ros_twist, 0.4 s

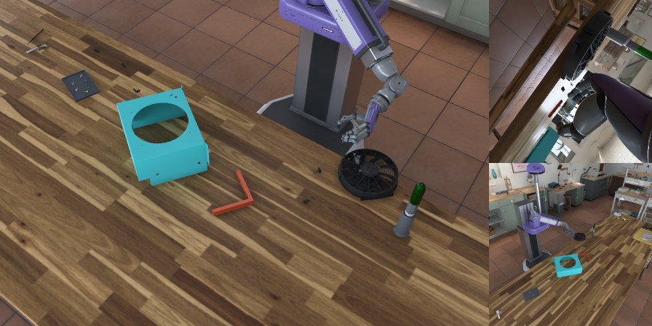R 415 348 65, 61 -74 -27, 71 67 -21, 54, tips 15 13 122, 21 82 123, 4 82 123, -13 83 120, -28 84 106. Base. Camera 1576 777 1344, -51 -37 -77, -59 81 0

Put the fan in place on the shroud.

twist: {linear: {x: -0.047, y: 0.009, z: -0.015}, angular: {x: -0.59, y: -0.07, z: 0.39}}
gripper: {position: 0.054}
thumb: {thumb_x: 0.000, thumb_y: 0.000, thumb_z: 0.000}
index: {index_x: 0.000, index_y: 0.000, index_z: 0.000}
middle: {middle_x: 0.000, middle_y: 0.000, middle_z: 0.000}
ring: {ring_x: 0.000, ring_y: 0.000, ring_z: 0.000}
little: {little_x: 0.000, little_y: 0.000, little_z: 0.000}
cmd_vel: {linear: {x: 0.000, y: 0.000}, angular: {z: 0.000}}
